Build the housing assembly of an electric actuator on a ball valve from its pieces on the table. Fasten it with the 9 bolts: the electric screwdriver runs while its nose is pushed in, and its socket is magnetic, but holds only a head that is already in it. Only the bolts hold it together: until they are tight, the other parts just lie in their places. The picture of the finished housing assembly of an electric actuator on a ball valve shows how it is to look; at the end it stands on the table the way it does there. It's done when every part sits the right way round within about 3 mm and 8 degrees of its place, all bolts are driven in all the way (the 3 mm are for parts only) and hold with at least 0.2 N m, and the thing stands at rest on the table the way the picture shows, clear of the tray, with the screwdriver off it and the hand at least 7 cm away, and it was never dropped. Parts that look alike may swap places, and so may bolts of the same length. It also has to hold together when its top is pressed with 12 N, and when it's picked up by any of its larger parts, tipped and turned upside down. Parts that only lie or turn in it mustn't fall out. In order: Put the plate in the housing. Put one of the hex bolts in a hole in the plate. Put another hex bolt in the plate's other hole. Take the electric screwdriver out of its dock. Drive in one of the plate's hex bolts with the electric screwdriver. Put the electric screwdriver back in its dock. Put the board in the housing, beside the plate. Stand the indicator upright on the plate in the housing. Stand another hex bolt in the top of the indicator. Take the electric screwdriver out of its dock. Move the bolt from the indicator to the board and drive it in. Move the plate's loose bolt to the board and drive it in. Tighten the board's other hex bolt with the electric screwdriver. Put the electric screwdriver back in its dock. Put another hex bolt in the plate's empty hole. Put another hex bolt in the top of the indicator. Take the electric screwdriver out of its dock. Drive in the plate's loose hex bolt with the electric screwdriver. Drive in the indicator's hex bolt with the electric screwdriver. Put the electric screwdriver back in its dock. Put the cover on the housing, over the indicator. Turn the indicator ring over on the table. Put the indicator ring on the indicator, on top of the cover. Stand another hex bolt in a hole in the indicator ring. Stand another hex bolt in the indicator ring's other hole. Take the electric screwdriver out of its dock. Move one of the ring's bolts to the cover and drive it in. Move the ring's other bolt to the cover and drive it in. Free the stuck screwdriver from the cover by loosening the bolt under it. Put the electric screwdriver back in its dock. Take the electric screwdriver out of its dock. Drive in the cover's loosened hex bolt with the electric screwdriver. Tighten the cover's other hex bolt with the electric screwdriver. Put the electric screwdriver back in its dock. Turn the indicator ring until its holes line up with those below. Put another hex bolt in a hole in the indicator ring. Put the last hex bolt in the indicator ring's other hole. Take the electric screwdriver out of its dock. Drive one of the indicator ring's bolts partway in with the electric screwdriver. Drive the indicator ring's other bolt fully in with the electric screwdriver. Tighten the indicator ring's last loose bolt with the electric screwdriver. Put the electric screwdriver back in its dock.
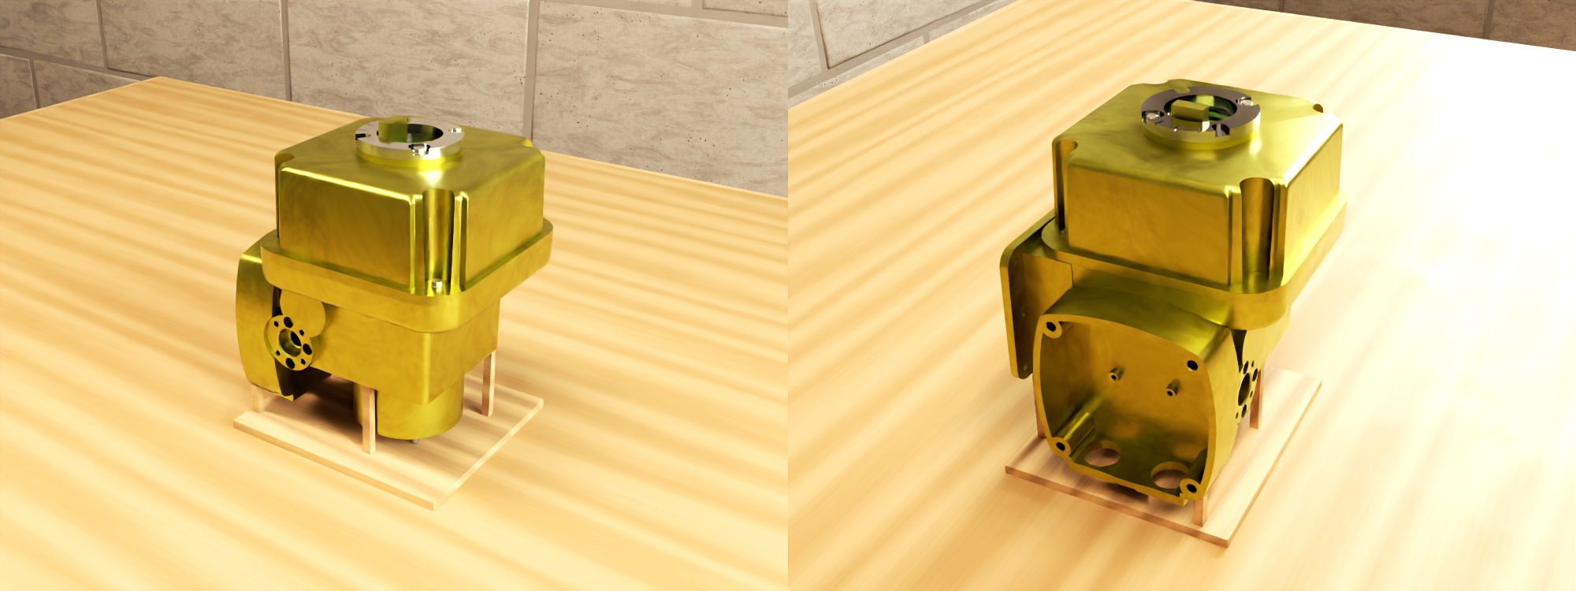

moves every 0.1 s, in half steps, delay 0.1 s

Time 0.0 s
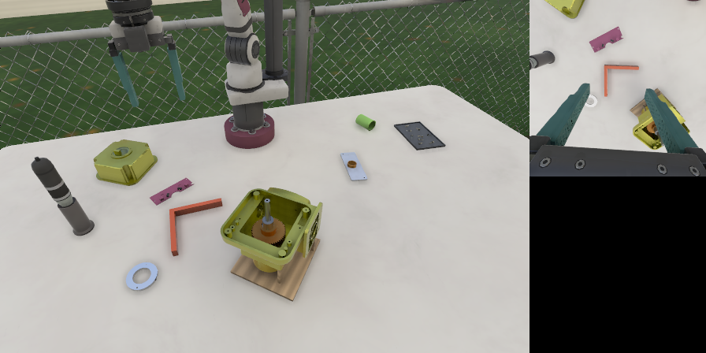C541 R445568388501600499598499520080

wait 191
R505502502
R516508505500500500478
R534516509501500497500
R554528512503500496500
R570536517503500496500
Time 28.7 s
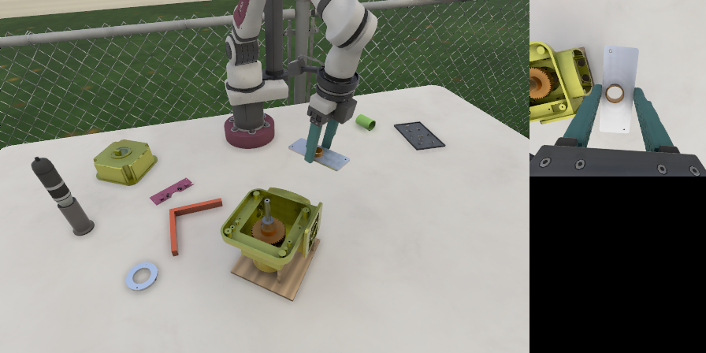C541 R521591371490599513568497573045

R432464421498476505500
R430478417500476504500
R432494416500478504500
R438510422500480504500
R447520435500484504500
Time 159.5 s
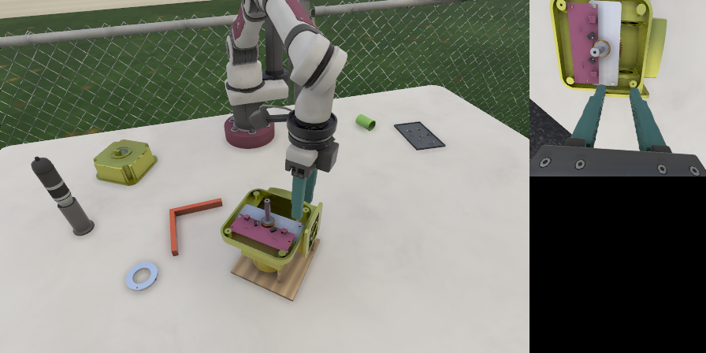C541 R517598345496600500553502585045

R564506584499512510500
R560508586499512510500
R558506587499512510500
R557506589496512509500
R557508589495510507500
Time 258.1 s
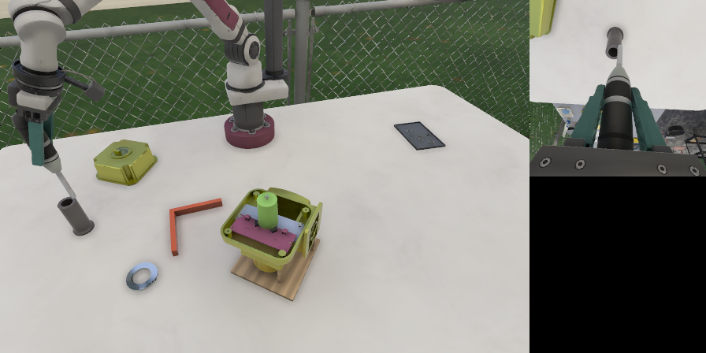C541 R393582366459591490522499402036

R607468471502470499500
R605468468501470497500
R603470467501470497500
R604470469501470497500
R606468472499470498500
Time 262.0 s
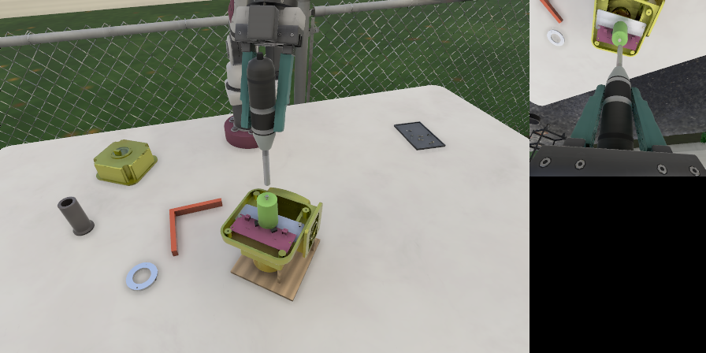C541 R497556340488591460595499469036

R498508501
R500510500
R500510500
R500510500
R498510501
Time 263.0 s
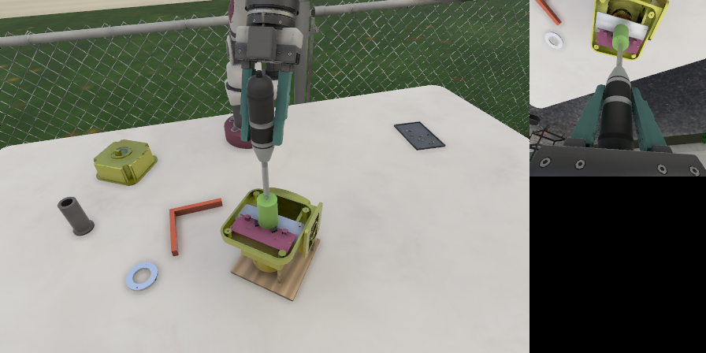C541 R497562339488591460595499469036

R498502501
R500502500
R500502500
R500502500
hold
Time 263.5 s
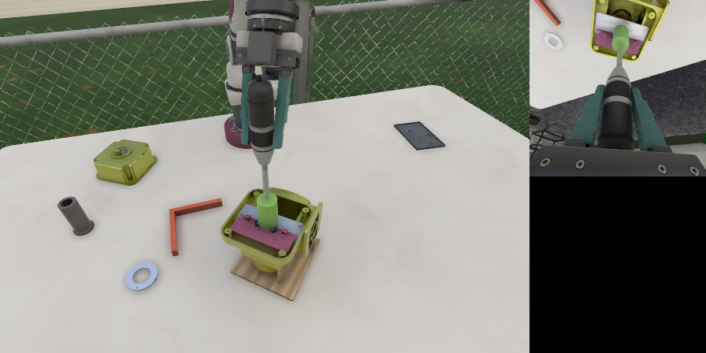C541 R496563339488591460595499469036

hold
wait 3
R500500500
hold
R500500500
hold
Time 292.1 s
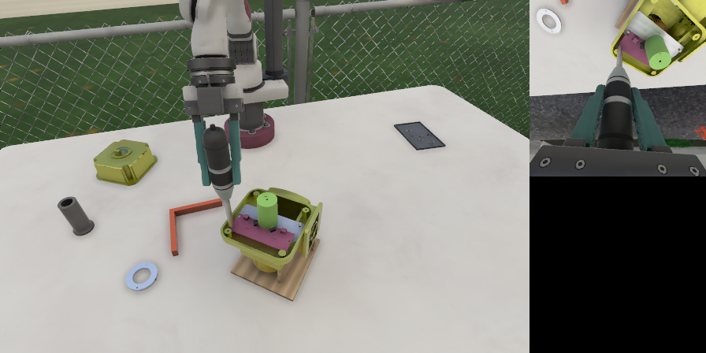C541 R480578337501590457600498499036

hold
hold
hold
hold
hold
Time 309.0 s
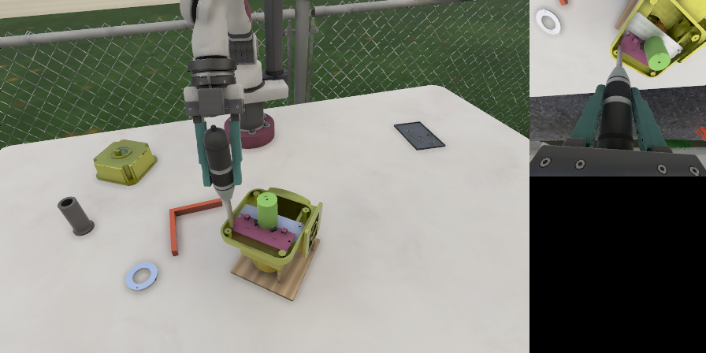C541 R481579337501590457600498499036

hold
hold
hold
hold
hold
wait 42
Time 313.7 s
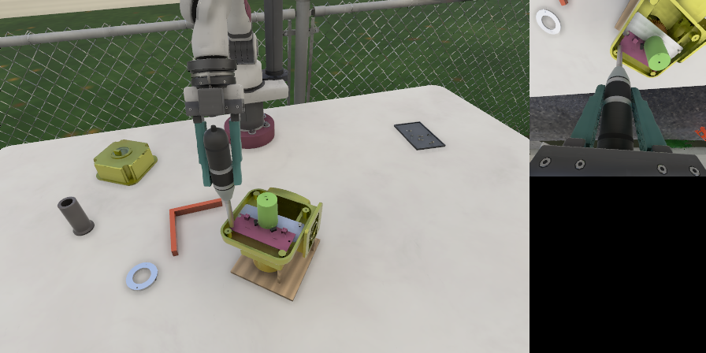C541 R481579337501590457600498499036

hold
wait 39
R500502500
R500498500
R502490499
R504480498
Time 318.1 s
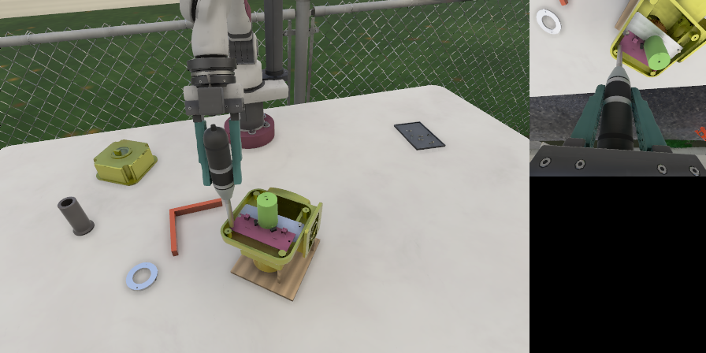C541 R481578337501590457600498499036

R509468491
R522468477502504499500
R542472464503510501500
R564478454502516499500
R577482461500520500500
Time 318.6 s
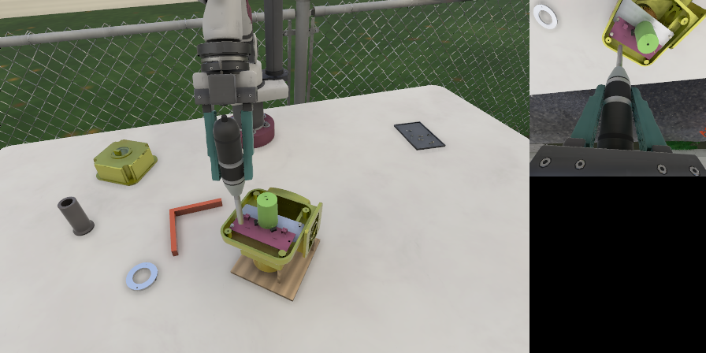C541 R489571330498592460600499492036

R584484484500524500500
R584486512497524499500
R574492535496522500500
R559498546496518500500
R540508540499512498500
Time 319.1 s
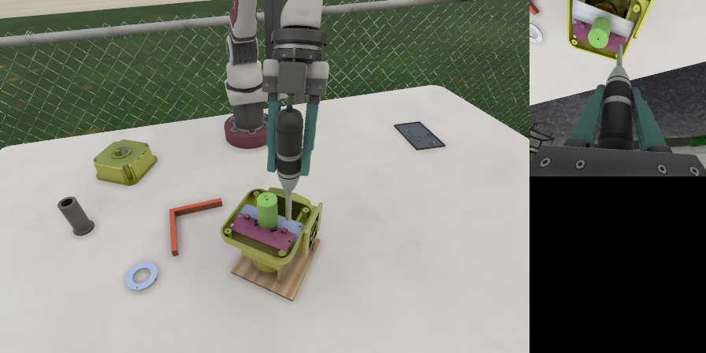C541 R509569334489590459596499472036

R521514525502508499500
R507512512
R500506504500500500500
hold
R500500500
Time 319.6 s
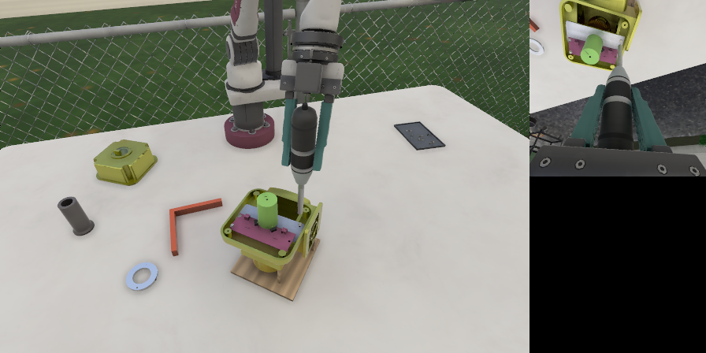C541 R511572337488591460595499469036

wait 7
R500500500
R500504500
R500508500
R500508500
R499508498
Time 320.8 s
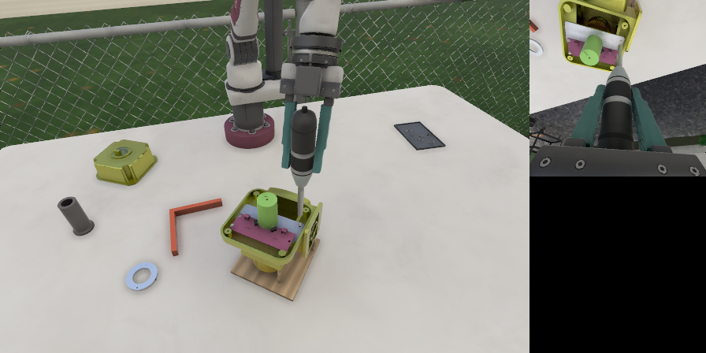C541 R511574337488591460595499469036

R499510498
R499510498
R502510499
R502508499
R500508500
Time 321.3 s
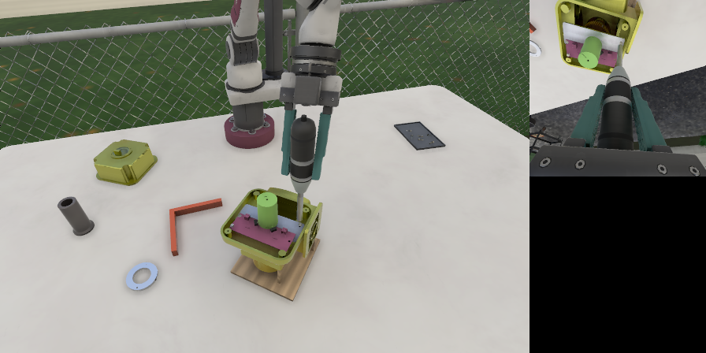C541 R511577337488591460595499469036

R500506500
R500504500
R501502502
R501502502
R500502500
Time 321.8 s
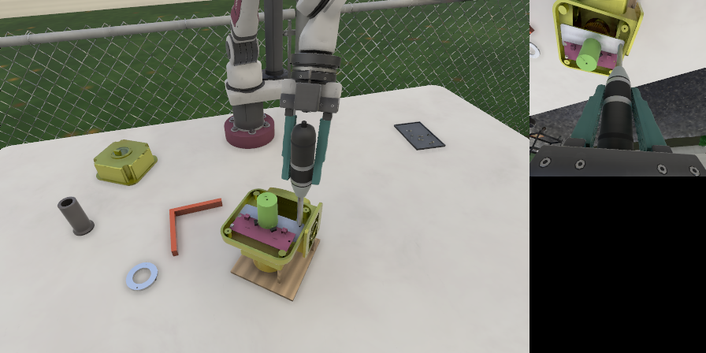C541 R511578337488591460595499469036

R499502498
R500502500
R500502500
hold
hold
hold
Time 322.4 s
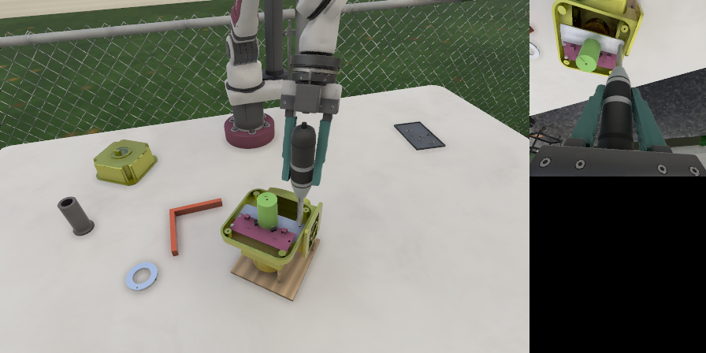C541 R511579337488591460595499469036

hold
hold
R500504500
hold
R500504500
R500504500
hold
hold
R500502500
hold
R499500498
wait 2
R500502500
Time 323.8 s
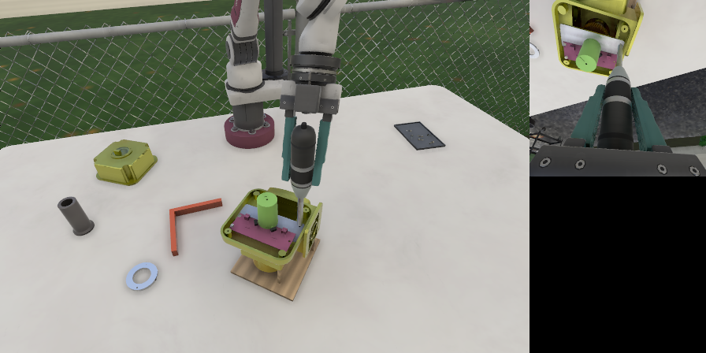C541 R511579337488591460595499469036

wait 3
R500498500
R500496500
R500496500
R498496501
R498498501
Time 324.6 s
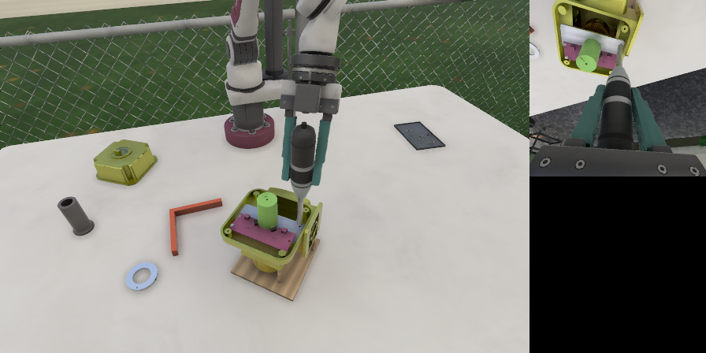C541 R511578337488591460595499469036

hold
R501502502
R501502502
R499506503
hold
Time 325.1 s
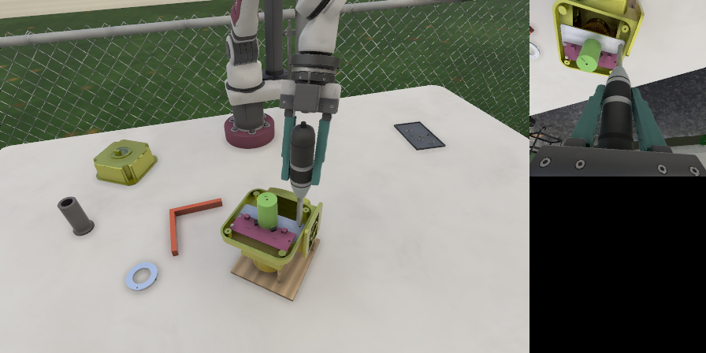C541 R511579337488590459595499469036

R500506500
R500506500
hold
hold
hold
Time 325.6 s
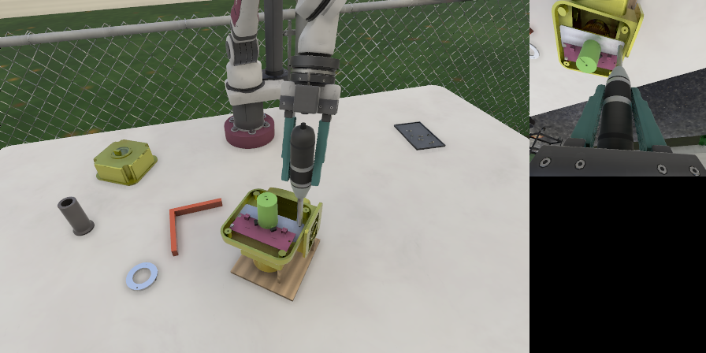C541 R511579337489591460595498469036

hold
R497502499
R500498500
hold
hold
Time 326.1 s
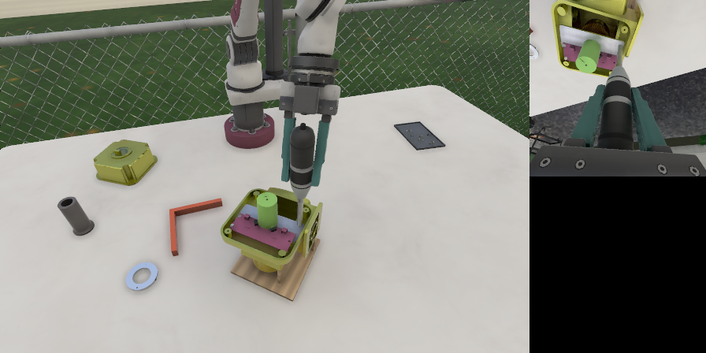C541 R511579337488591459595499469036

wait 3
R498498501
R497496499
R497494499
R498488501
R498482501
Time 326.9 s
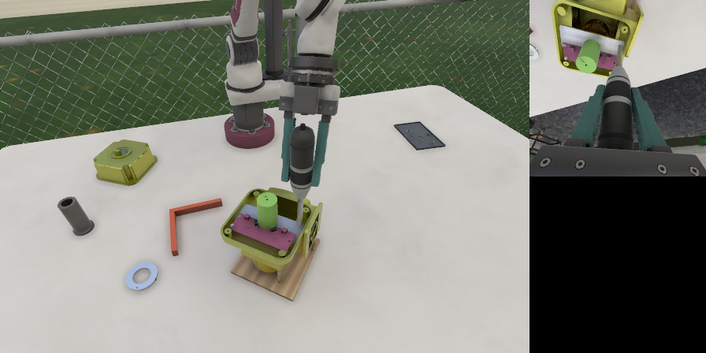C541 R511579337489591460595498469036

R500480500
R502478499
R502476499
R502478499
R500484500
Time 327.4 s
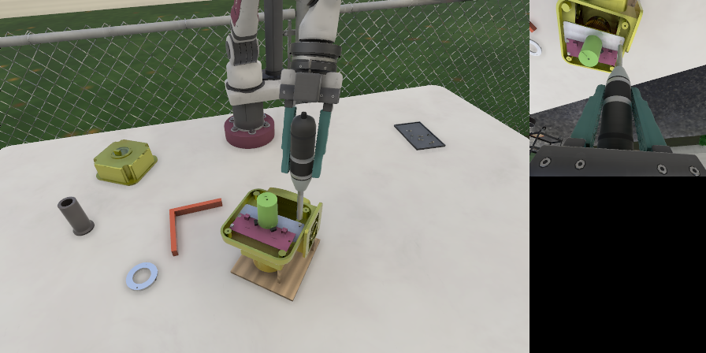C541 R511574337488591460595499469036

R499488498
hold
hold
hold
hold
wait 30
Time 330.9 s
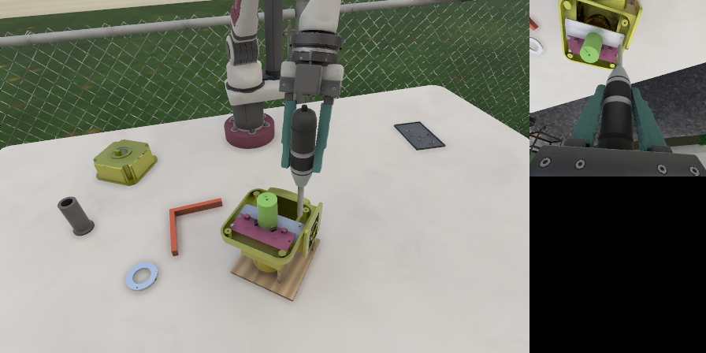C541 R511572336488591460595499469036

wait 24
R501502502
R501506502
R501508502
R501510502
R501510502
R501510502
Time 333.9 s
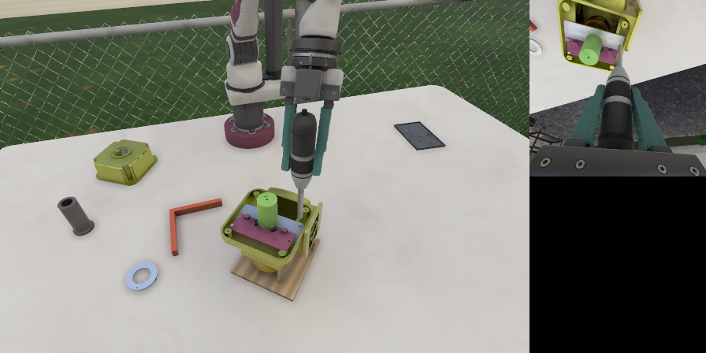C541 R511574337488591460595499469036

R500510500
R500510500
R500508500
R500506500
R500504500
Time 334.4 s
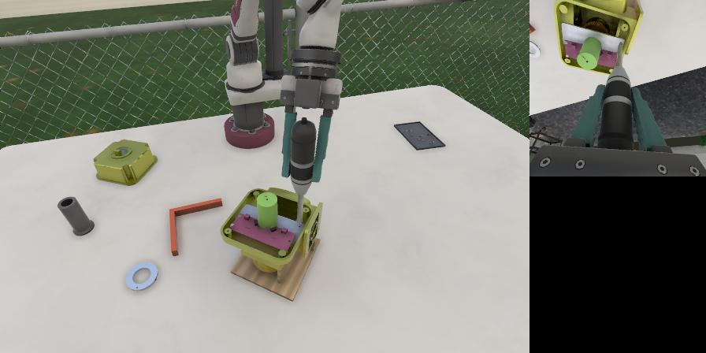C541 R511577337488591460595499469036

R500502500
R501502502
R501502502
R500502500
hold
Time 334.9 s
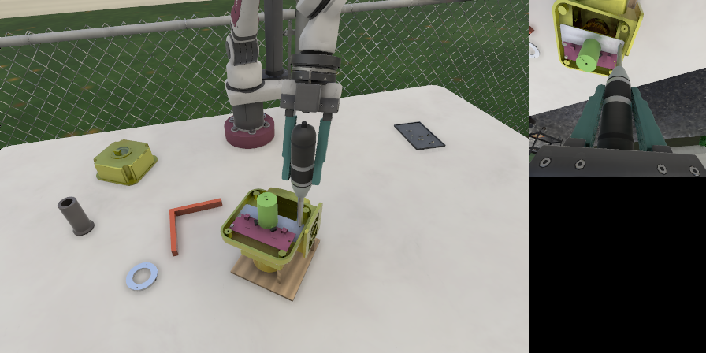C541 R511578337488591460595499469036

hold
R500500500
hold
hold
hold
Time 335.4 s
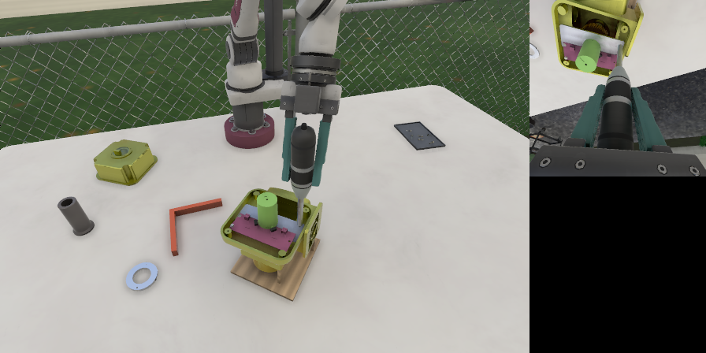C541 R511579337488591460595499469036

hold
R500496500498496501500
R500496500498488501500
R500496500498478501500
R501496497498468501500
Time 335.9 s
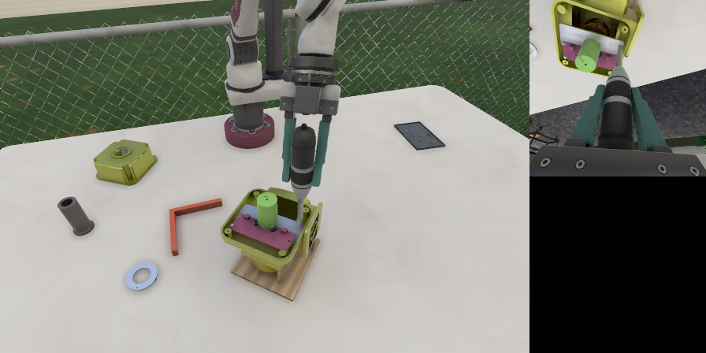C541 R511579337491591459597499475036

R502496499498464501500
R502496499498462501500
R502496499498462501500
R502496499499462503500
R503496501498462501500
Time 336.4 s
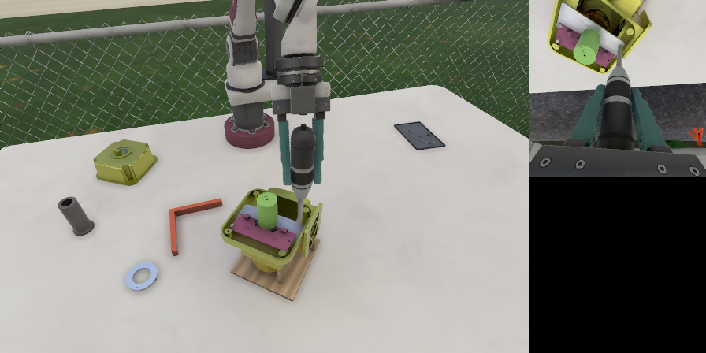C541 R512579336505591458600498508036

R503496501498462501500
R503496501498462501500
R503498501498462501500
R503498501498462501500
R501498502500462500500
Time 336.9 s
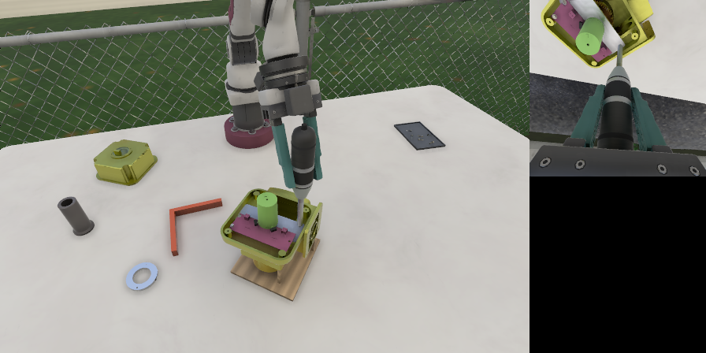C541 R513579337519590462591499542036

R501498502500462500500
R503498501498462501500
R503498501498462501500
R502498504500462500500
R501498502500462500500
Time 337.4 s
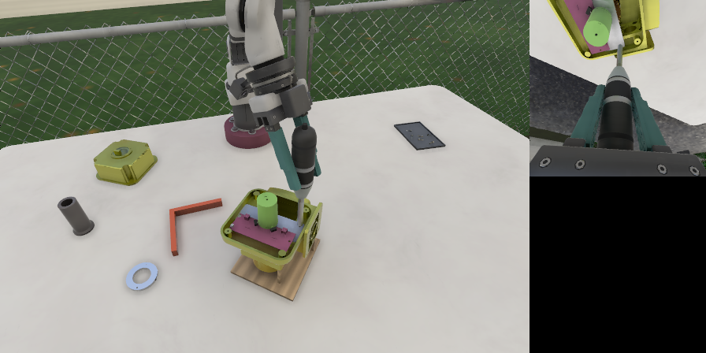C541 R514579337531590470571499571036

R501498502500462500500
R501498502500462500500
R502500504497462499500
R502500504498462501500
R499498503500462500500
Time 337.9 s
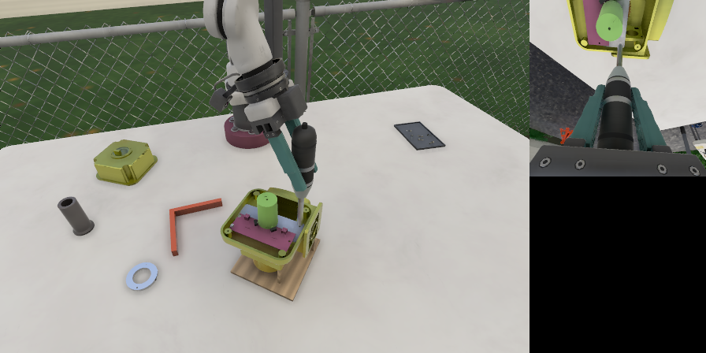C541 R514579338540590482542499591036

R499498503500462500500
R501498502500462500500
R501498502500462500500
R499500503500462500500
R499500503500464500500
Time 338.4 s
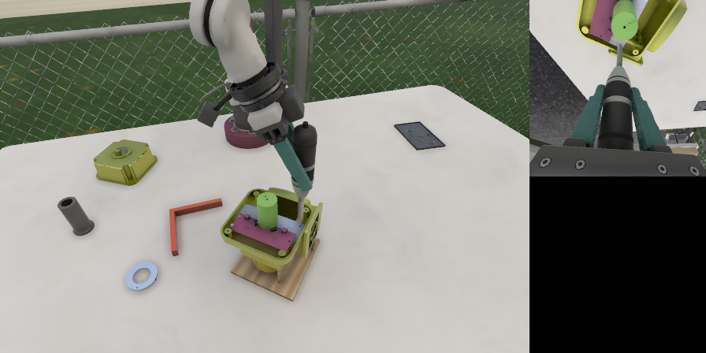C541 R514578339543590497508499600036

R499500503500464500500
R498500501500472500500
R500498500
hold
hold
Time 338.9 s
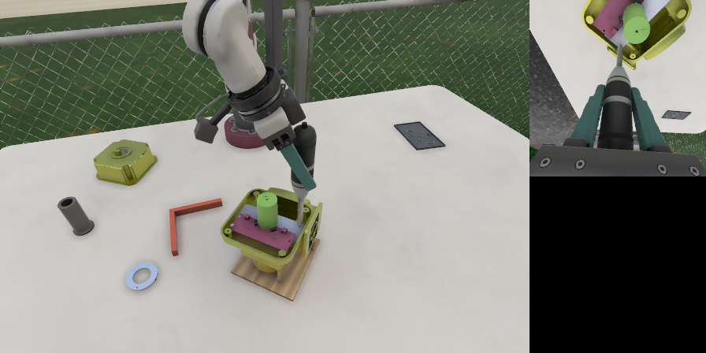C541 R514578339543590507486499599036

hold
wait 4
R500496500
R500492500
R497488499
R498484501
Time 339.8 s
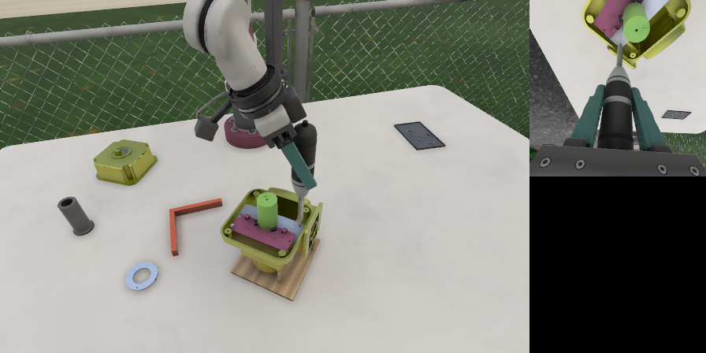C541 R514577339543590507486499599036

R500480500
R503476501
R500474500
R500478500
R500486500
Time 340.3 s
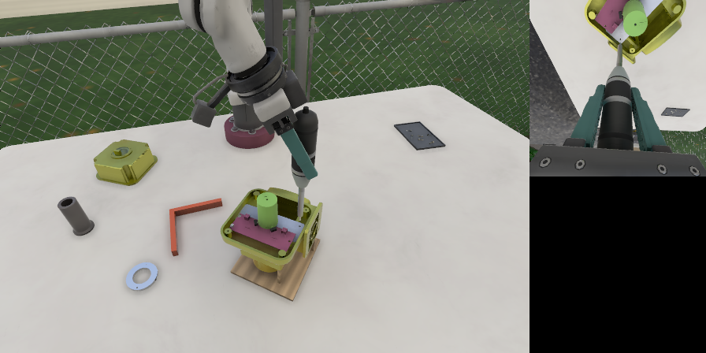C541 R514572339543590507486500599036

R500492500
hold
hold
hold
hold
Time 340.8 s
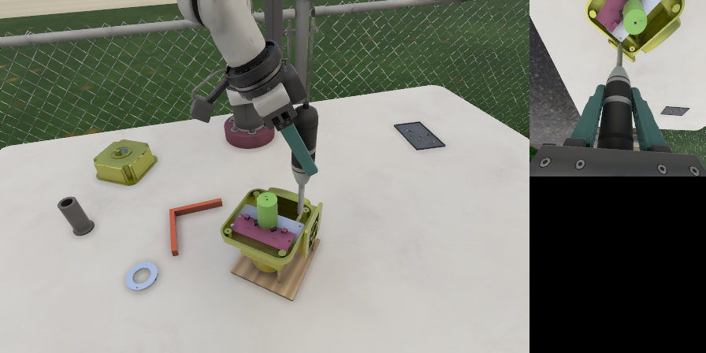C541 R514571339543590507486499599036

hold
hold
hold
hold
hold
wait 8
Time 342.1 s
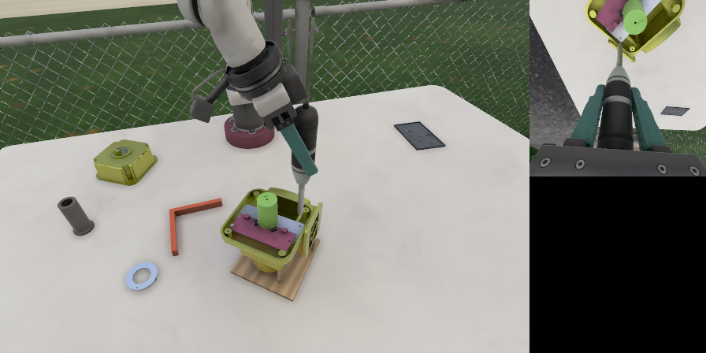C541 R514571339543590507486499599036

hold
hold
hold
hold
hold
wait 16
